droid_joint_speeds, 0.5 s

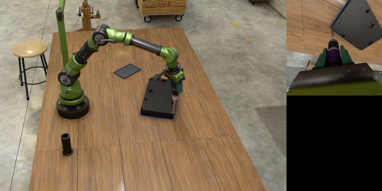R joints 24 31 7 75 -10 75 -74, 514 -133 957, 25 16 -96, -50 86 1, 40. Camera 143 -1389 1902, 13 78 -61, 99 -14 3

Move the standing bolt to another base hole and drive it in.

[0.00, 0.00, 0.00, 0.02, 0.01, -0.03, 0.00, 0.68]
